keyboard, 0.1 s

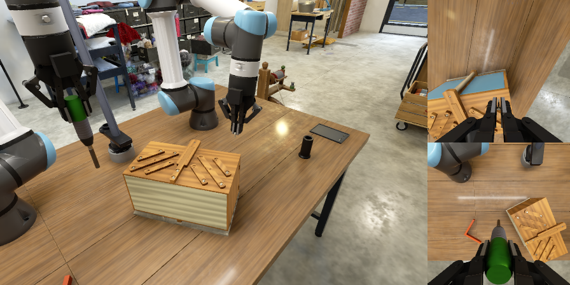R -301 224 465, 1 100 0, 70 0 72, 31. L 59 364 612, -10 99 -11, 89 3 -46, 6. Camera 619, -1 57 82, 100 3 0

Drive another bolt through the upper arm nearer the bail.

R> x10 L> a18 f1 s11 k2 j1 x6
